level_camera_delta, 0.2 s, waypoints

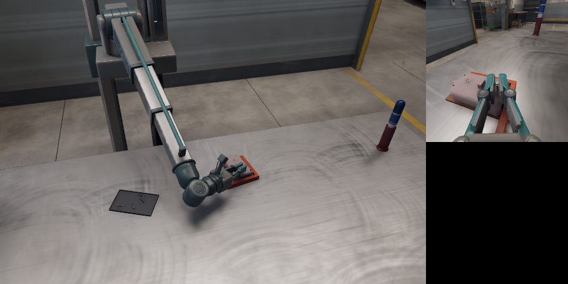R 111 824 906, 70 15 70, 71 0 -70, 6. Base. Camera 888, 1 62 79, 100 -1 0

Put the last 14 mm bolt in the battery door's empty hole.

R501504500500500500494 B500500500
